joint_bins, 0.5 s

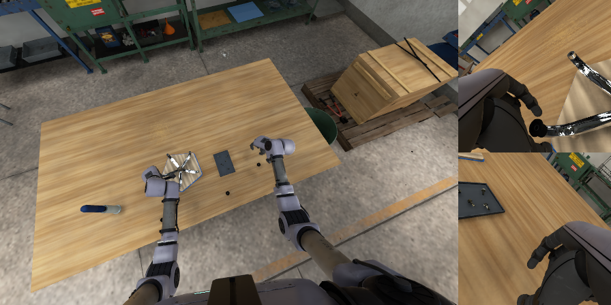R joints 13 1 80 27 -65 -45, 529 -210 60, 0 0 -100, 77 64 0, 21, tips 15 21 125, 23 71 125, 5 44 74, -11 40 66, -27 37 60. L joints -5 1 89 -30 -53 45, 445 352 60, 2 10 -99, -83 -56 -8, 21, tips 15 -21 124, 23 -71 125, 5 -43 74, -11 -40 66, -27 -38 59. Torso joints 563. Base. Camera 215 -7 890, 36 -4 -93, -12 -99 0

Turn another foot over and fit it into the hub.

124 130 133 129 126 127 55 128 128 128 128 128 128 128 128 128 128 128 128 128 128 128 126 129 147 145 114 116 56 128 128 128 128 128 128 128 128 128 128 128 128 128 128 128 128 128 128 128
